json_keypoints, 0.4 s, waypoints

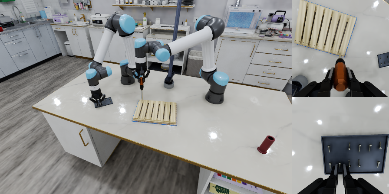R 494 -453 28, 0 0 -100, -67 74 0, 10. L 326 -137 224, 1 -1 -100, 49 -87 1, 29. Camera 1223 292 805, -73 -32 -60, -39 92 -3
{"right": {"points": [493.4, -453.5, 148.2, 504.1, -464.4, 28.3, 483.9, -442.1, 28.2]}, "left": {"points": [325.1, -135.7, 344.4, 338.3, -158.0, 224.8, 314.2, -115.6, 224.1]}}

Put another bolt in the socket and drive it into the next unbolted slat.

{"right": {"points": [494.3, -454.4, 147.2, 505.1, -465.3, 27.3, 484.9, -443.0, 27.2]}, "left": {"points": [325.4, -135.4, 339.6, 334.2, -149.7, 219.8, 319.3, -123.7, 219.4]}}
